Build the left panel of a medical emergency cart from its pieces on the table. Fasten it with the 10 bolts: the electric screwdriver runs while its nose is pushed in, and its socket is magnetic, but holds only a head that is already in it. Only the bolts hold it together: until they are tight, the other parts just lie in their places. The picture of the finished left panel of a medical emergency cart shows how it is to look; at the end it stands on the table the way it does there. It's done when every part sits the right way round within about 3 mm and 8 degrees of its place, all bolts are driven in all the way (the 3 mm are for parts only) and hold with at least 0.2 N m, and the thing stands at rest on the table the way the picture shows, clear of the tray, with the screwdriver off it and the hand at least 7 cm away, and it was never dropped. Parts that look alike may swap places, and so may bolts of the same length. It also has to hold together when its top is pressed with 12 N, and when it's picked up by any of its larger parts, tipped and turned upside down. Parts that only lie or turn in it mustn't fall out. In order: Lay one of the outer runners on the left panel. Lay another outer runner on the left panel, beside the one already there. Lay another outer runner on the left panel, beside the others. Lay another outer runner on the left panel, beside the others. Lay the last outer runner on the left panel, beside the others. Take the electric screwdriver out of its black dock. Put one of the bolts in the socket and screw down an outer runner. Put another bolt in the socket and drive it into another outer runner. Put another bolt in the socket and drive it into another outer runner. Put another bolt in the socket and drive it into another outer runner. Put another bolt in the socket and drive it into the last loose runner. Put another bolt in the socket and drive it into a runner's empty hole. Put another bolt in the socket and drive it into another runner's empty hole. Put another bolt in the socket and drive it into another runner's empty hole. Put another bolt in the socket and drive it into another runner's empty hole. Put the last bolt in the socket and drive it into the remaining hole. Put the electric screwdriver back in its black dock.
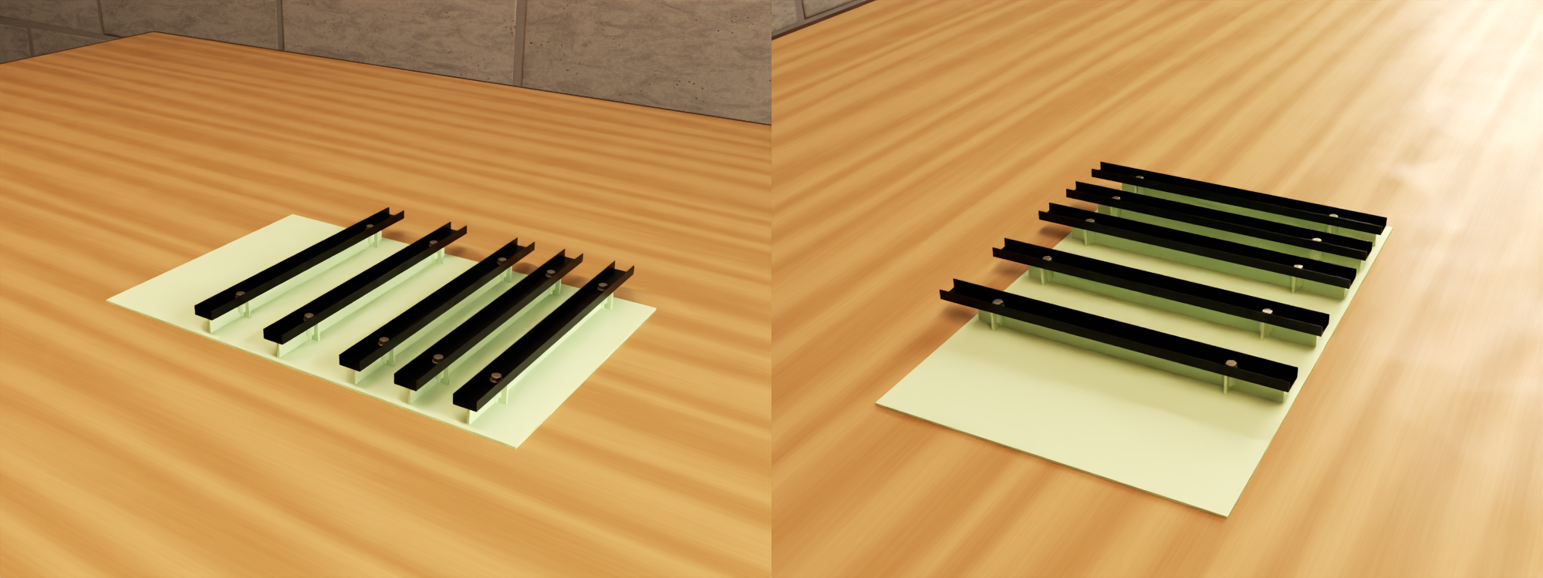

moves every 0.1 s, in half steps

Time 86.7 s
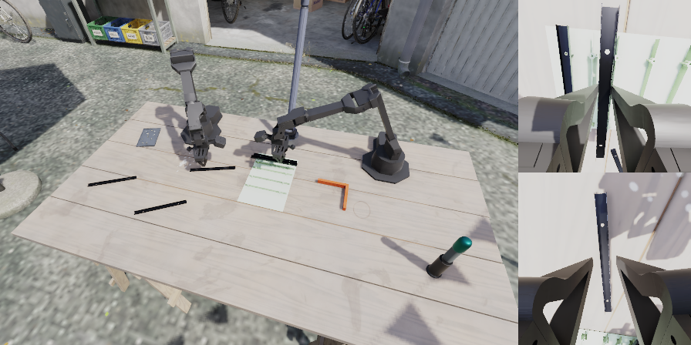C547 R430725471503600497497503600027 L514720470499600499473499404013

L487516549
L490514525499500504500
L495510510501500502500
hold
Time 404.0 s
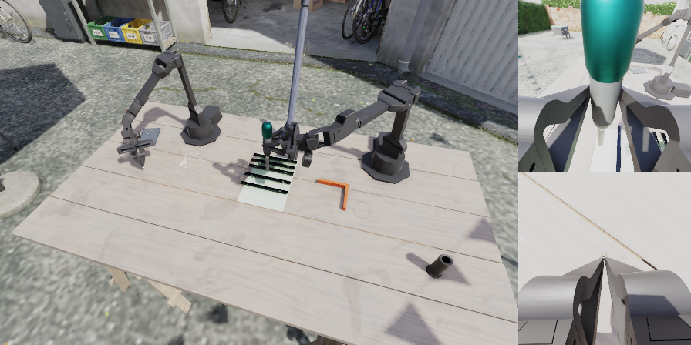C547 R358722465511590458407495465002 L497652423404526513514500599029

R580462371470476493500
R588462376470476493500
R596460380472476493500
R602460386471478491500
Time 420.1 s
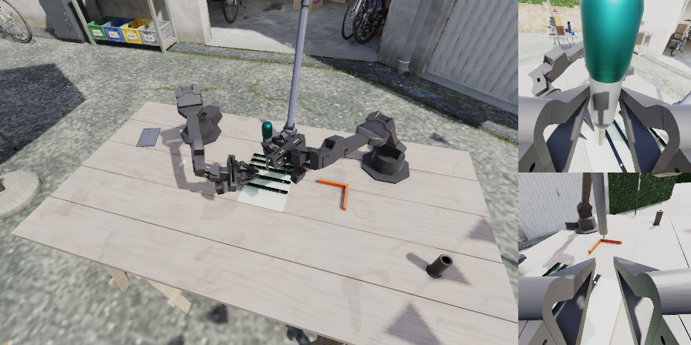C547 R493688420596528508507503400021 L498652424429526566568500573029

R535504558514494527500
R542520579519492538500
R544534595523492547500
R537542608522494556500
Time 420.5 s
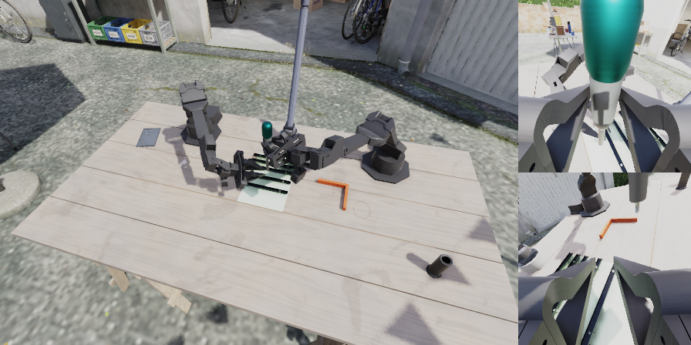C547 R499697432587547517508521403021 L498652424429526566568500573029

R528548611519498561500
R514550614515500567500
R501552612509504569500
R487550610502506573500
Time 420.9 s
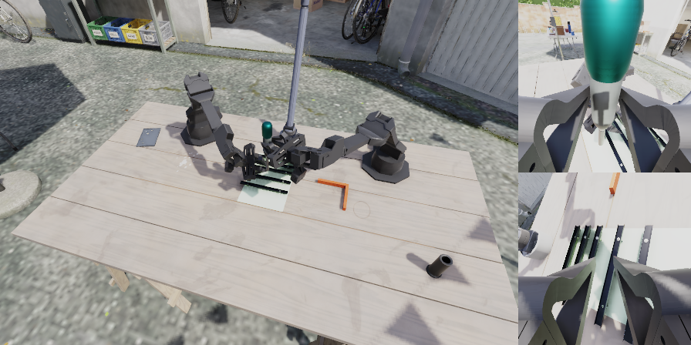C547 R501710450563574524495535406021 L498652424429526566568500573029

R476546608492508575500
R465538601481510574500
R459532590472512571500
R459518571463512559500
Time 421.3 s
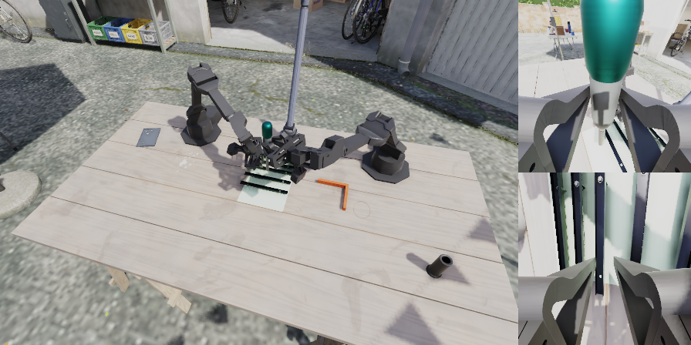C547 R496721466527595517475524406021 L498652424429526566568500573029

R463506553461508547500
R471494533464504531500
R479486518471502519500
R490482508480502509500
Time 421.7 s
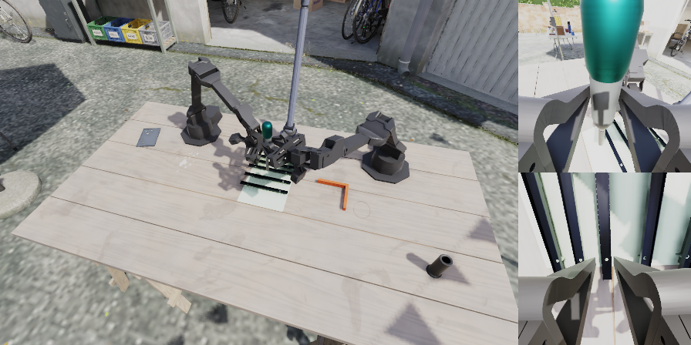C547 R491724473507600501469503405021 L498652424429526566568500573029

R496478501
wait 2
R506478498494500496500
R506478498
hold
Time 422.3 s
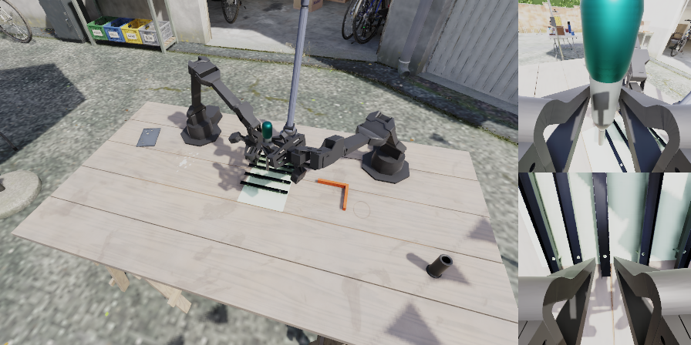C547 R490724473505600498468500405021 L498652424429526566568500573029

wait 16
R506482498
R504490499497498497500
R501498497499498498500
R502504499
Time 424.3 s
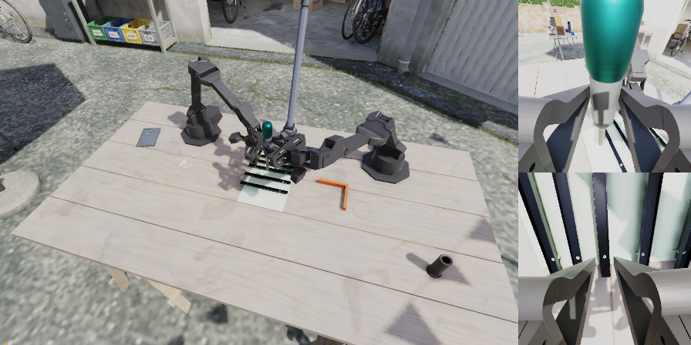C547 R490724473505600498469500405021 L498651424429526566568500573029

R500514500
R500522500
R499526498
R499524498
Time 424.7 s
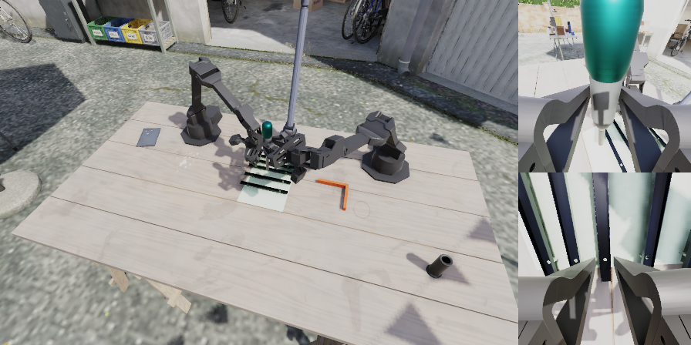C547 R490728473505600498469500405021 L498651424429526566568500573029

R501518497
R501512497497500499500
R501506497
R499502498
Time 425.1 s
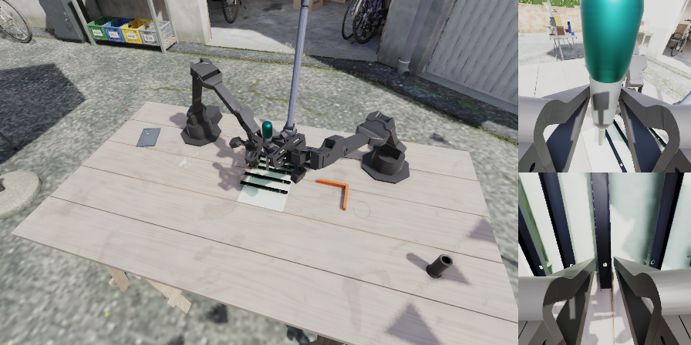C547 R490731473505600498469500405021 L498651424429526566568500573029

hold
hold
R501496497500500500496
hold
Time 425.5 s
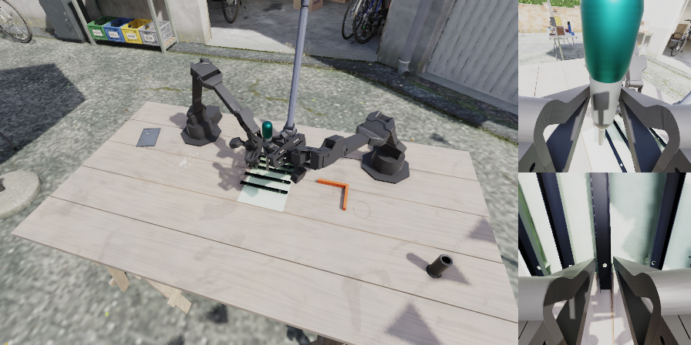C547 R490731473505600498469500405017 L498651424429526566568500573029

R501494497500500500496
hold
R505492496497500499496
hold
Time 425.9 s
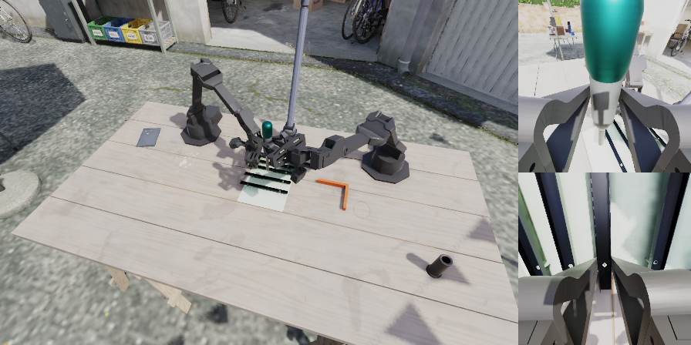C547 R490732473505600498469500405014 L498651424429526566568500573029

R505492496497500497496
hold
hold
L510444511
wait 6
R505492496497500499515
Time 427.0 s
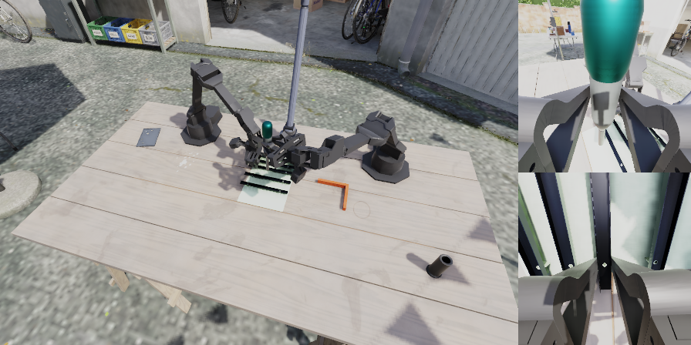C547 R490732473505600498469500405014 L498651424429526566568500573029

R505492496497500499507
hold
R505492496499500496496 L510444511496500512500
hold
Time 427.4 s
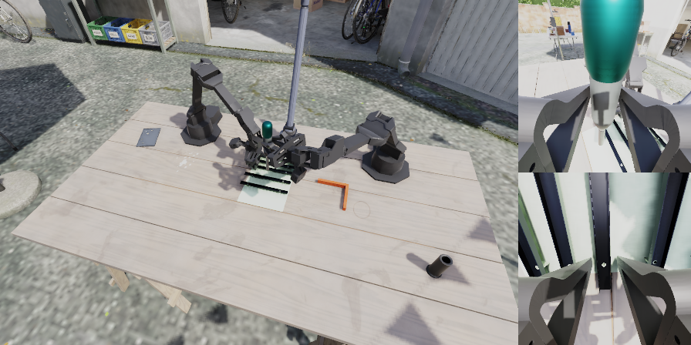C547 R490732473504600498470499405029 L498651424429526566568500573029

hold
hold
hold
hold
hold
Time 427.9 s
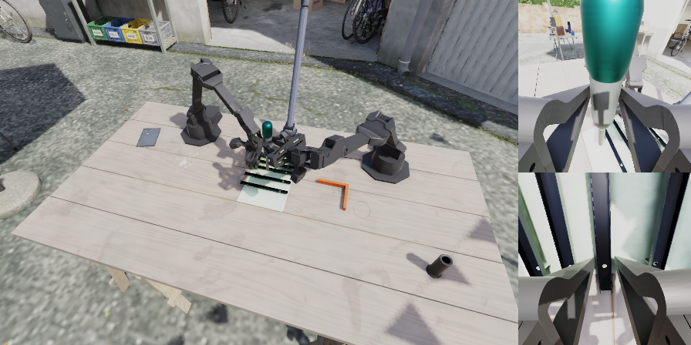C547 R490732473505600498469500405024 L498651424429526566568500573029

hold
R503490497497500499503
hold
R503490497497500499496
hold
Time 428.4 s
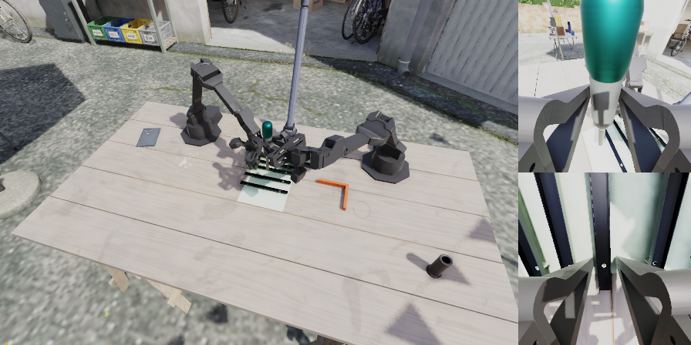C547 R490732473505600498470499405024 L498651424429526566568500573029

R503490497499500498497
hold
hold
hold
R505490496
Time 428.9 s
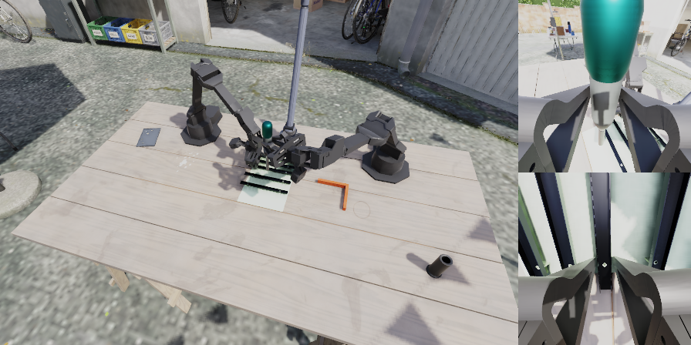C547 R490732473504600498470500405021 L498651424429526566568500573029

hold
hold
hold
hold
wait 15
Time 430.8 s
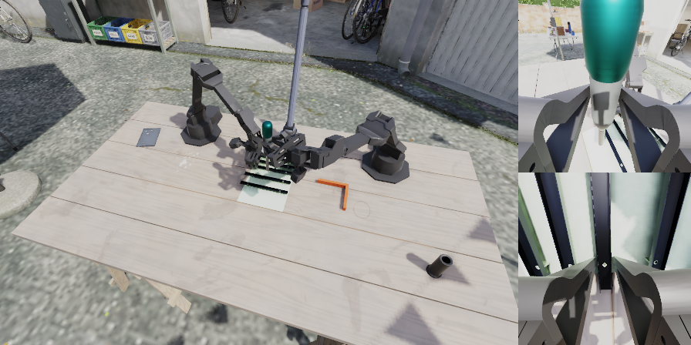C547 R490732473504600498470500405021 L498651424429526566568501573029

R506486494497500497500 L511444513
R512474492495500493500 L512444515
R516466490493500492500 L514442521496502512500
R516460490 L515440531496502514500
R516452490 L520436550500504517500
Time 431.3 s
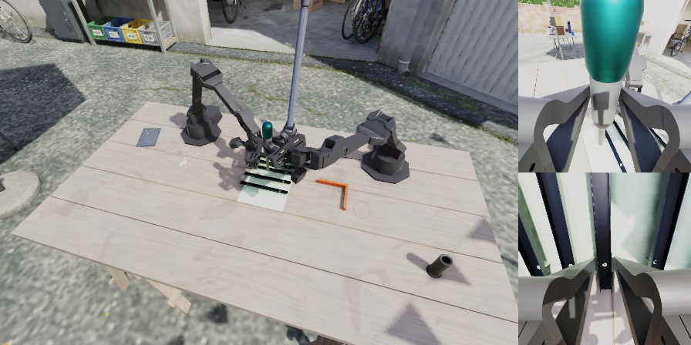C547 R490731473505600498470500405021 L498652425429526566568500573029

R516440490 L526434576503504520500
R522432497 L535440602505504521500
R532426506 L551450622506502523500
R546430522495500493496 L562466631507500521500
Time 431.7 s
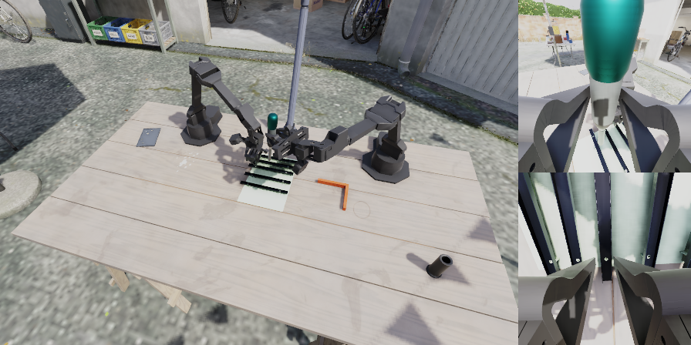C547 R491726474505600498469500405021 L502651438429519568569502572029

R561444542498500494500 L574482629507498519500
R570460556500500494496 L575500624507494514500
R576472567497500492496 L570516617504492511500
R569488565498500494496 L558530613503490509500
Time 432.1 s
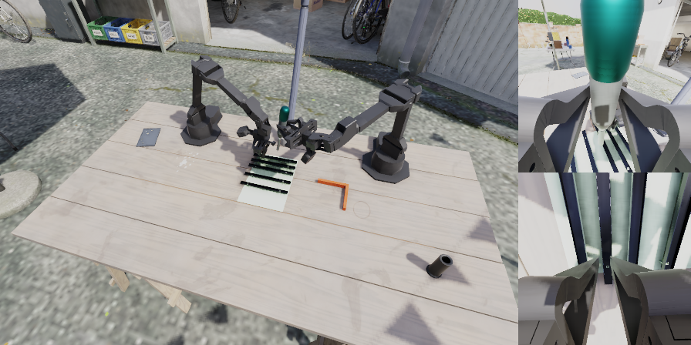C547 R500723483505600499468501405012 L513658456426514566567502574029

R551502554499500496497 L544542608500490506500
R534512537499500498497 L535554602499490503500
R519512517 L532562593495490498500
R511508507 L531566584494490496500
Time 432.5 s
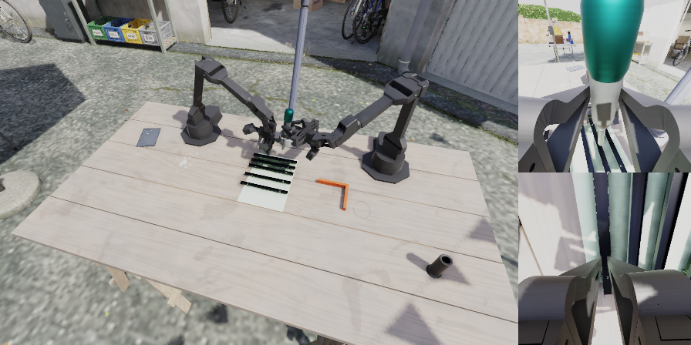C547 R505725489505600499469501405007 L518672472424518562564501577029

L534568573492490494500
R504500501499500498500 L532564561492492496500
L529558547494494496500
L521544531497496497500
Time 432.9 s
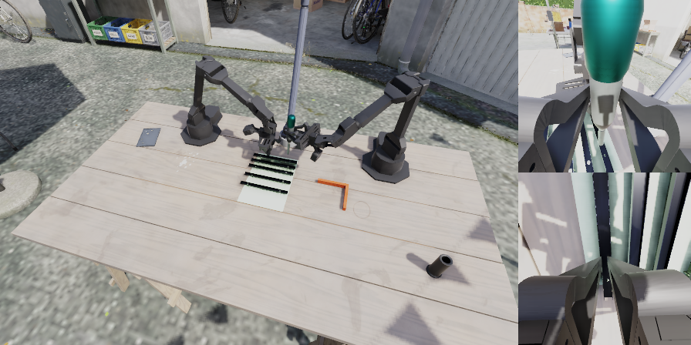C547 R505726489505600499468501405007 L523687481423526559561500579029

L512522517
L505504507
hold
hold
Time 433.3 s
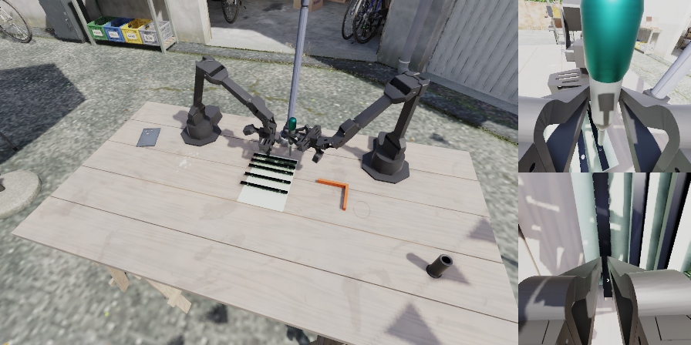C547 R505726489505600499468501405007 L525691482423527558560500580029

hold
hold
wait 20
R502492499 L498484501
R501494497 L497486499
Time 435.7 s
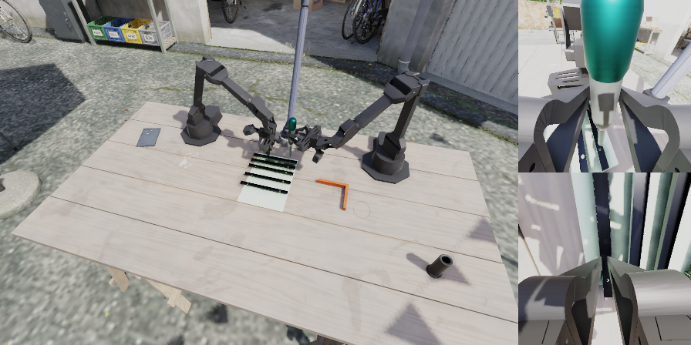C547 R505726489505600499468501405007 L525691482423527558560500580029

R501500496 L499492496
R502506493499498498500 L499502496
R500508494 L499510496
R500506494 L498512494501498504500
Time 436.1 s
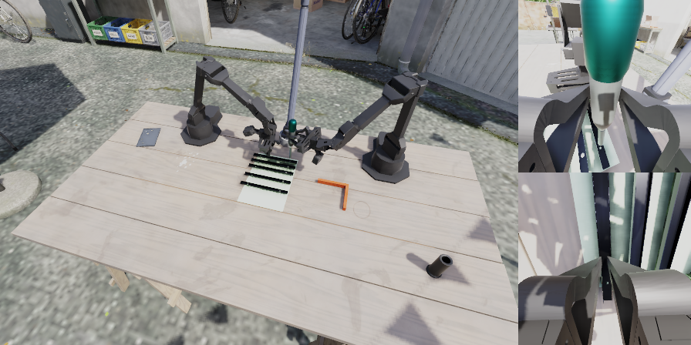C547 R505728489505600499469501405007 L525694482424528558561500580029

R498504494 L498512494
R499504496500500500500 L500510494
L499504496
L499496496
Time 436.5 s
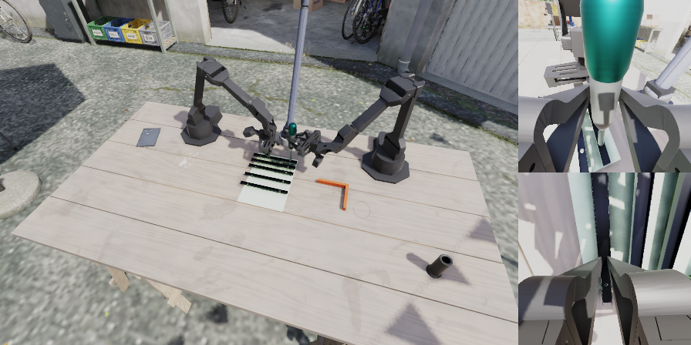C547 R505729489505600499469501405007 L525698482423528558560500580029

L497490497
L497488499
L497488497
L497490499
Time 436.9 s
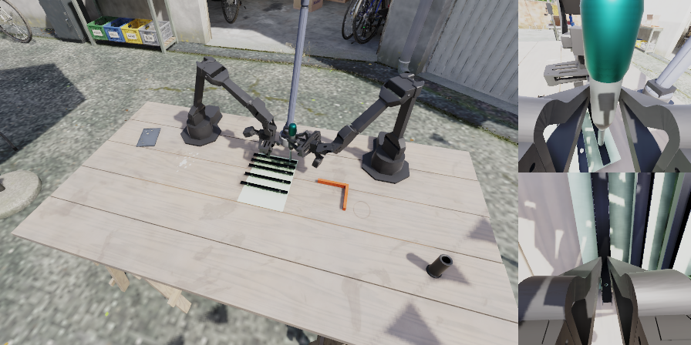C547 R505729489505600499469501405007 L525698482423528558560500580029

L496492501
L497492503
L497494503
L497494503
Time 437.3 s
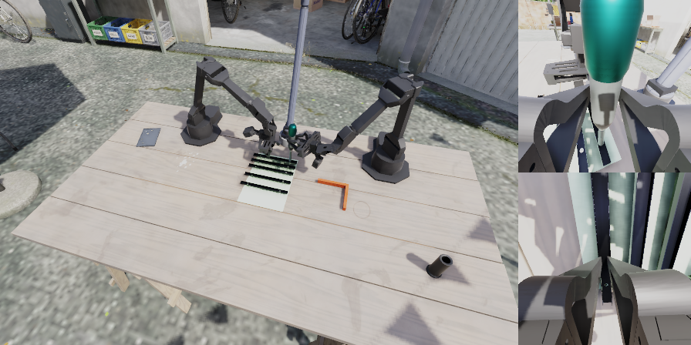C547 R505729489505600499469501405007 L525699482423528558560500580029

hold
hold
L498490505
hold
L498490505499502504500
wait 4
L494484502501500504500
L490478501502500506500
L490480501
L491482503501502504500
L494488506501502502500
